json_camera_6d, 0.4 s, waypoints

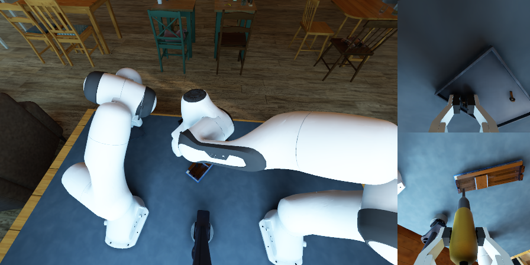R -11 57 717, 0 59 81, 79 -50 36, 34. L -460 -49 1132, 0 59 81, 96 23 -17, 9. Camera 904, 0 -59 -81
{"right": {"position": [-0.011, 0.057, 0.717], "rotation": [-0.615, -0.636, 0.465, 0.788, -0.500, 0.358], "gripper": 0.034}, "left": {"position": [-0.460, -0.049, 1.132], "rotation": [0.291, -0.775, 0.561, 0.957, 0.234, -0.173], "gripper": 0.009}}

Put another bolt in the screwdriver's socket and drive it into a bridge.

{"right": {"position": [-0.020, -0.040, 0.746], "rotation": [-0.613, -0.639, 0.464, 0.790, -0.497, 0.360], "gripper": 0.000}, "left": {"position": [-0.459, -0.048, 1.133], "rotation": [0.291, -0.775, 0.562, 0.957, 0.234, -0.173], "gripper": 0.000}}
